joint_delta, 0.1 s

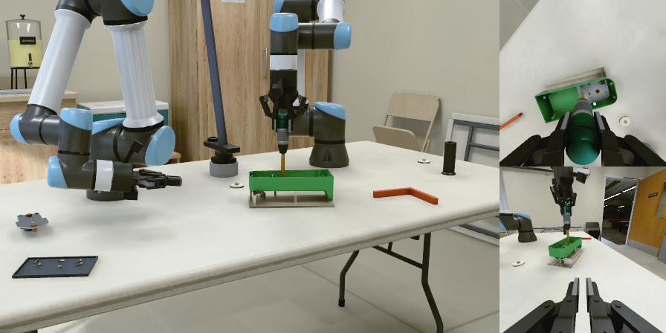R joints -55 12 138 72 43 9, 399 -366 109, 23 96 -15, 97 -23 0, 10. L joints 39 9 97 108 90 -6, 405 -27 230, 2 -1 -100, -71 -71 0, 33. Camera 1699 -909 452, -84 50 -21, 51 86 0

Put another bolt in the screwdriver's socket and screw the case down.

L499501506508498499490
